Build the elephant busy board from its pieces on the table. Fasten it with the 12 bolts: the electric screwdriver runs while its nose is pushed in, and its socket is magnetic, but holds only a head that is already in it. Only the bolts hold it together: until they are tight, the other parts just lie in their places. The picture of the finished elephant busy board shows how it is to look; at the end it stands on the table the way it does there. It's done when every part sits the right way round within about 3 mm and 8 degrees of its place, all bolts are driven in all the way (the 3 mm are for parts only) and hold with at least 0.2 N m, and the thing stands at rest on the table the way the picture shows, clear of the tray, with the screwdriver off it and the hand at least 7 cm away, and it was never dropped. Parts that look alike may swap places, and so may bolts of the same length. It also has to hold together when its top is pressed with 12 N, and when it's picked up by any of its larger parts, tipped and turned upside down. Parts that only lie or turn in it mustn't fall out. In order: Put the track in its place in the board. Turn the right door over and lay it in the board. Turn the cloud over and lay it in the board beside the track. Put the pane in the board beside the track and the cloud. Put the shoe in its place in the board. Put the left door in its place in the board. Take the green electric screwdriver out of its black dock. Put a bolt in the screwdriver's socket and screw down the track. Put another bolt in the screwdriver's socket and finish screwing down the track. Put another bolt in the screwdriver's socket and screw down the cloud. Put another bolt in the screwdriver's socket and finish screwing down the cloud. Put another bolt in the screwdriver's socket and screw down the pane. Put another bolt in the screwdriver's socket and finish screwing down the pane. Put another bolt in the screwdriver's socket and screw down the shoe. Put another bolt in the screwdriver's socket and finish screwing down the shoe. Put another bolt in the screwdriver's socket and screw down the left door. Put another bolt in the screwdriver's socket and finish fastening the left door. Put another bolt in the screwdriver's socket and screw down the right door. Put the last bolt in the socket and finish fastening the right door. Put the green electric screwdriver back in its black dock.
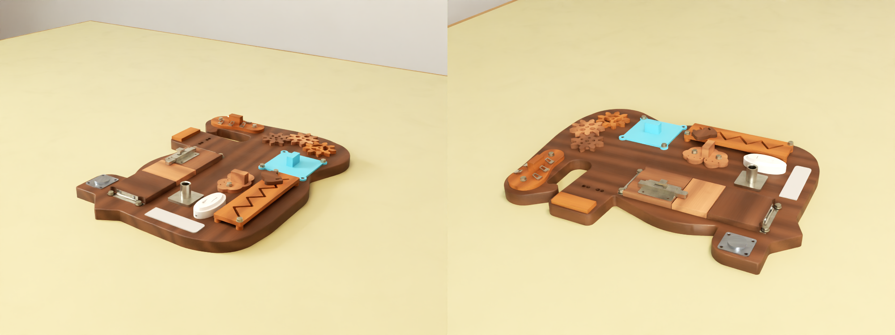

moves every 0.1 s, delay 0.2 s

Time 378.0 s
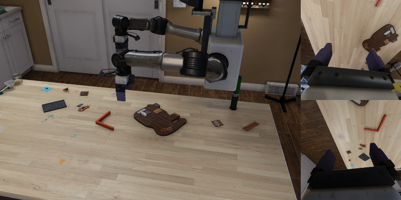C533 R457663637500600500480500402094e513640692 L468671528500600500520500598094e541614491

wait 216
Le499495499
R500501500 L500501500
Le498493499
hold
Re499494503 Le498491499
hold
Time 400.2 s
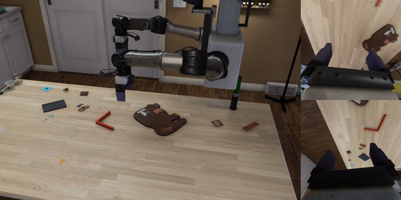C533 R457663637500600500480500402094e513638693 L469671528500600500520500598094e540612490

Re499493503 Le497489498
Le497489498
Le496487498
Le496489499
Le496488499
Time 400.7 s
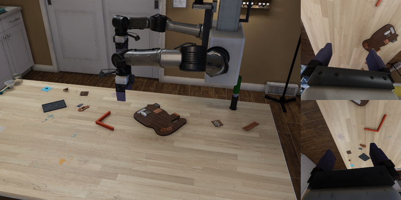C533 R457663637500600500480500402094e512635694 L468671528500600500520500598094e538606490

Le496487500
Re500492503 Le495486500
Re500492503 Le495486500
R500500500e500490503 L500500500e494485500
Re500490502 Le494485500
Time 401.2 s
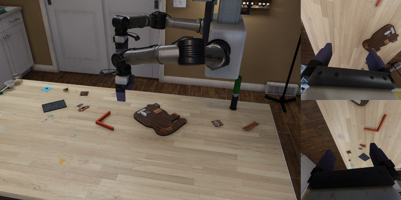C533 R457663637500600500480500402094e512631696 L469671528500600500520500598094e536599489

Re500490502 Le493484501
Re500490502 Le493483501
Re500490502 Le493483502
Re501489501 Le492483502
Re501489501 Le492483502
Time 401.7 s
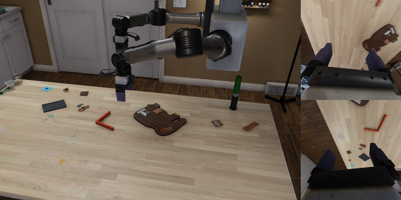C533 R457663637500600500480500402094e512625696 L468671528500600500520500598094e533591490

Re501489501 Le491483502
Re501489500 Le491483502
Re501489500 Le491483503
Re501488499 Le490483503
Re501489499 Le490484503
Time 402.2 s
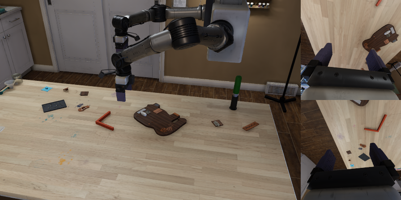C533 R457663637500600500480500402094e513620697 L469671528500600500520500598094e528582492

Re502489499 Le490485503
Re502489498 Le490485504
Re502489498 Le490485504
Re502489498 Le490486504
Re502489498 Le491487504
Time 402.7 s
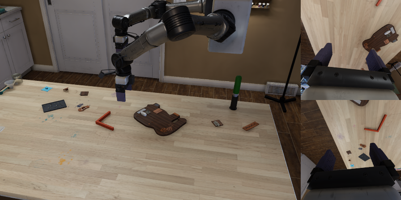C533 R457663637500600500480500402094e513614696 L469671528500600500520500598094e523574494

L500499500e491488504
Le492488505
Re502491497 Le492489505
Le493491505
Re502491497 Le493491505
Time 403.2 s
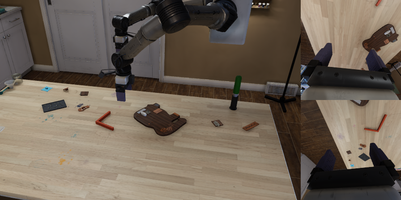C533 R457663637500600500480500402094e514608694 L469671528500600500520500598094e518568497

R500499500 Le493492504
hold
Re502494498 Le495493504
Le494492505
Le492489508
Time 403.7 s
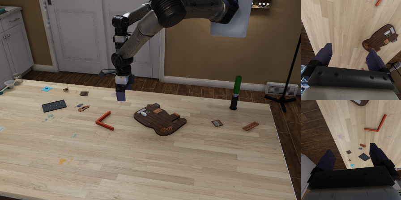C533 R457663637500600500480500402094e515605693 L468671528500600500520500598094e515564499

Le491489511
Le490487513
R500499500 Le490487513
Le492490511
L500499500e494493508
